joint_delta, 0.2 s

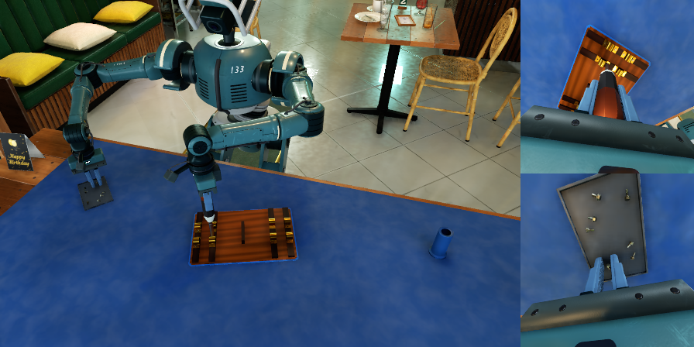R joints 74 73 -87 102 -96 77 -16, 425 -386 776, 2 3 -100, 71 -70 -1, 13. L joints 98 25 -92 78 -84 93 0, 532 116 923, 0 0 -100, -80 -60 0, 30. Torso joints 299. Base. Camera 1201 518 1663, -72 -26 -64, -32 95 -3

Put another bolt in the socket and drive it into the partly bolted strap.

R501500501499501502499500 L499501499503498498502470 B500500500
